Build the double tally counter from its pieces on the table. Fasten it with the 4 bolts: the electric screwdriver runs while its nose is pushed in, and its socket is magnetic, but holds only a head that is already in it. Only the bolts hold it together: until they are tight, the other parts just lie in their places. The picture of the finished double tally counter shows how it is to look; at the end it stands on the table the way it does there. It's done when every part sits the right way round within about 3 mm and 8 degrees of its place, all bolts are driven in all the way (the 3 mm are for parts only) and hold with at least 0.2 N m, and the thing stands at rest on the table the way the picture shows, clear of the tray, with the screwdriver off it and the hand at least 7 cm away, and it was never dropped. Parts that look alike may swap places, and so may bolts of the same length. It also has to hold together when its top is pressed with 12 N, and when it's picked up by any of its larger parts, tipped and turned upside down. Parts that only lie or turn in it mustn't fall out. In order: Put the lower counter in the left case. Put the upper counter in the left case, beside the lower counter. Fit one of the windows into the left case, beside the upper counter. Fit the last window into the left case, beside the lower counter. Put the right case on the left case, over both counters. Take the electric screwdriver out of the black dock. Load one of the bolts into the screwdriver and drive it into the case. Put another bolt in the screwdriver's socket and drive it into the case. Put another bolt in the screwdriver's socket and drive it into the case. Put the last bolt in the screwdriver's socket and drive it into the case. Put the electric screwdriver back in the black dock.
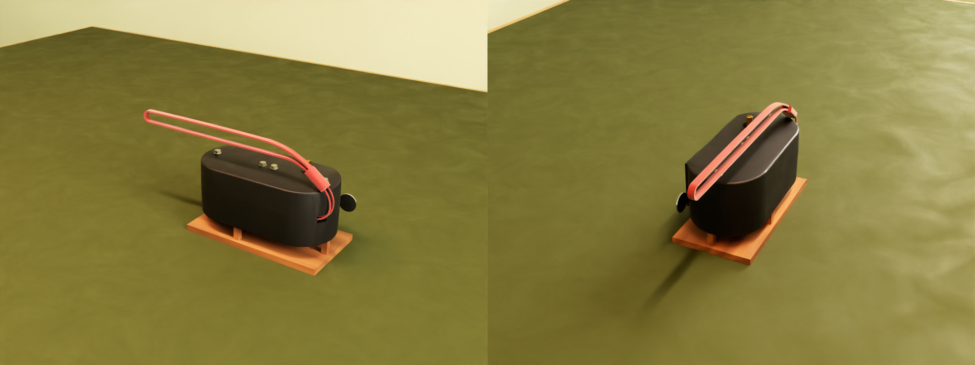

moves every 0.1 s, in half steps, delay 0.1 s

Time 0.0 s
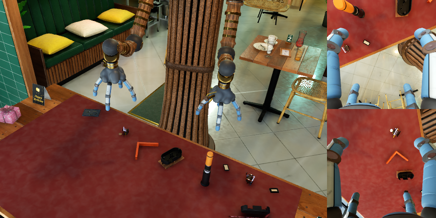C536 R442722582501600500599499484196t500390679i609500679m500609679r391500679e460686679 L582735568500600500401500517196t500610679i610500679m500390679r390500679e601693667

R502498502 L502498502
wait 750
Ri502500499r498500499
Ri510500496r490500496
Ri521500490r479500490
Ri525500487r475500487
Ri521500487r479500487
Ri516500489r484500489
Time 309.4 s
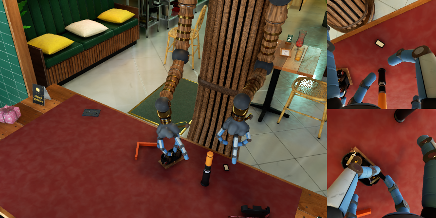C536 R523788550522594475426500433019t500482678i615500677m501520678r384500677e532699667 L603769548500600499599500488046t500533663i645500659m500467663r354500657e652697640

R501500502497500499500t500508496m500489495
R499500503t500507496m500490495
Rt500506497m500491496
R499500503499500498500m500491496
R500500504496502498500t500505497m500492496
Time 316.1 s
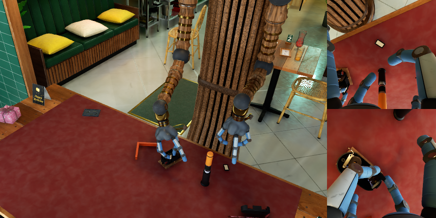C536 R522795551525591468425498434019t500482678i615500677m500520678r384500677e533699669 L603769548500600499599500488046t500533663i645500659m500467663r354500657e652697640

hold
Rm500493497
hold
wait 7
R501498502501500502500
hold
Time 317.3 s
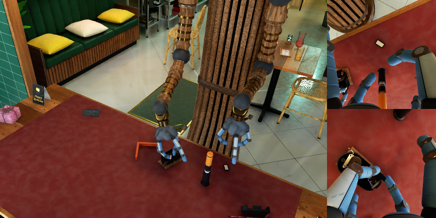C536 R522795551525591468425498434019t500482678i615500677m501520678r384500677e533699669 L603769548500600499599500488046t500533663i645500659m500467663r354500657e652697640

R501498502502500499500
hold
Rm499492496
R499500503
hold
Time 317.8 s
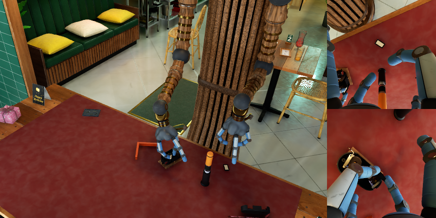C536 R522795551525592469424499434019t500482678i615500677m500520678r384500677e533699668 L603769548500600499599500488046t500533663i645500659m500467663r354500657e652697640

hold
R501498502501500497500
hold
R501500502
R501500502500498500500
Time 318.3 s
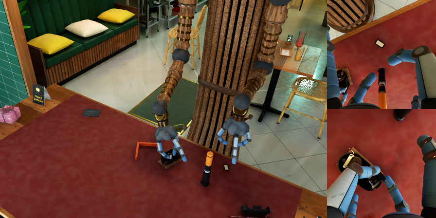C536 R522795551527591469424500434019t500482678i615500677m500520678r384500677e532699668 L603769548500600499599500488046t500533663i645500659m500467663r354500657e652697640

Rm500492497
R502498503502500499500
Rm501492496
R501498502501500497500
Rm500492496
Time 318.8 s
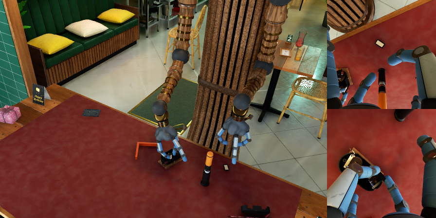C536 R522795551527592470425501434019t500482678i615500677m500520679r384500677e532699667 L603769548500600499599500488046t500533663i645500659m500467663r354500657e652697640

hold
R501502502
R501504502
R501504502503498501500t500504498
R503504501
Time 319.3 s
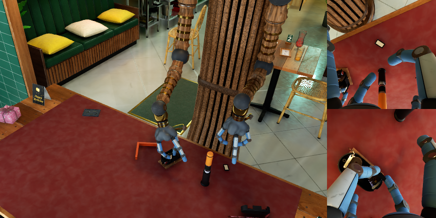C536 R522795551528591470425502434019t500482678i615500677m501520678r384500677e531699667 L603769548500600499599500488046t500533663i645500659m500467663r354500657e652697640

R503506501m499492496
R503510501501500502500
R503508501
R503508501501500502500
R501510502
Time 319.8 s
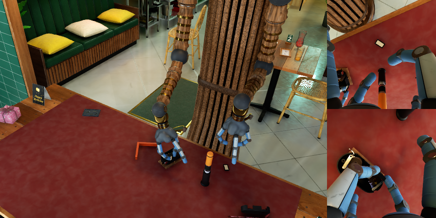C536 R522798551527592472425502433019t500481678i615500677m501520678r384500677e530699665 L603769548500600499599500488046t500533663i645500659m500467663r354500657e652697640

R501510502
R501508502
R499506503501500502500
R501504502
R503504501503500501500
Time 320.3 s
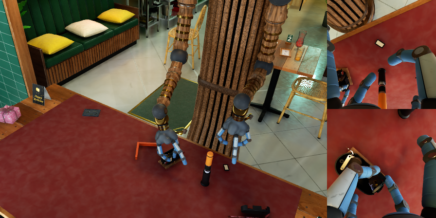C536 R522800551527593473425502433019t500481678i615500677m501520678r384500677e530699664 L603769548500600499599500488046t500533663i645500659m500467663r354500657e652697640

R501504502504500502500
hold
R501498502500500500500m498493497
R499500503
hold
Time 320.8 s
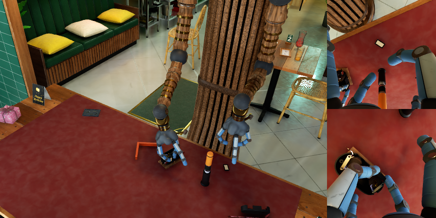C536 R522800550526593474425502434019t500481678i615500677m501519678r384500677e529698663 L603770548500600499599500488046t500533663i645500659m500467663r354500657e652697640

R499500503
hold
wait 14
Rm498493496
hold
hold
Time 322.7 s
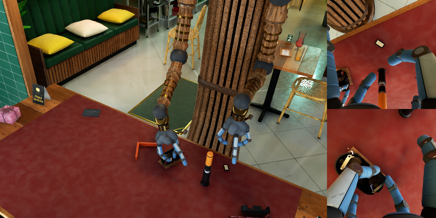C536 R522800551526593474425502434019t500481678i615500677m501519678r384500677e529698663 L603769548500600499599500488046t500533663i645500659m500467663r354500657e652697640

Rm498493497
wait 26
R501500502501500502500
hold
R501500502500502500500
hold
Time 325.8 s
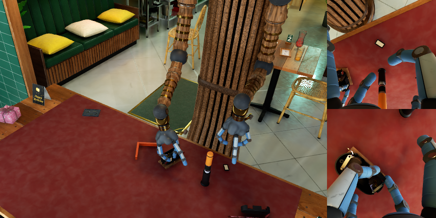C536 R522800551525593475425502433019t500481678i615500677m500520678r384500677e529698663 L603769548500600499599500488046t500533663i645500659m500467663r354500657e652697640

R499500503
R499500503499500498500
hold
R502500503
hold
